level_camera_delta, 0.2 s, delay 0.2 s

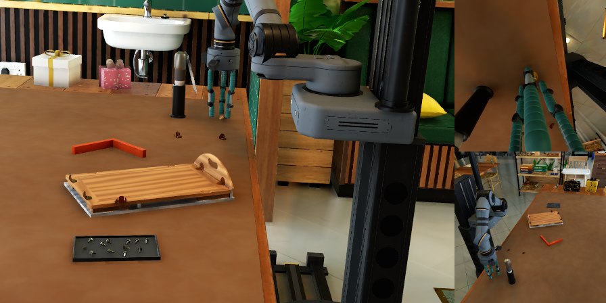R 9 504 2179, 0 100 -1, 92 0 39, 42. Base. Camera 528, 2 28 96, 100 -6 0

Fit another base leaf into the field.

R499507502500501500500
